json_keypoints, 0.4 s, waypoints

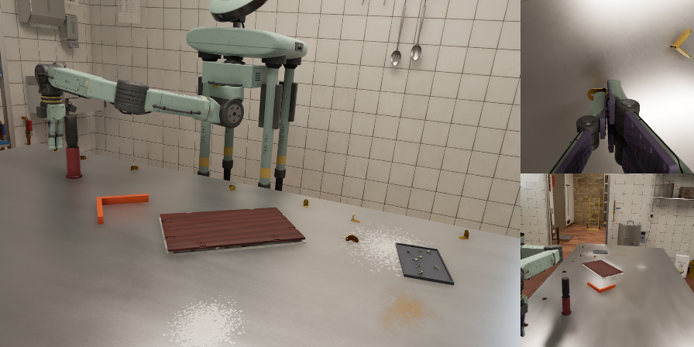R 510 -532 49, 0 0 -100, 29 96 0, 0. Base. Camera 1539 603 403, -91 -31 -29, -34 94 8
{"arm": {"points": [510.0, -531.4, 169.2, 507.1, -541.6, 49.3, 513.0, -522.4, 49.2]}, "base": [0.0, 0.0, 0.000]}

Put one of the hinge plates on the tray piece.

{"arm": {"points": [517.7, -467.0, 211.6, 517.9, -479.1, 91.8, 519.2, -458.9, 91.5]}}
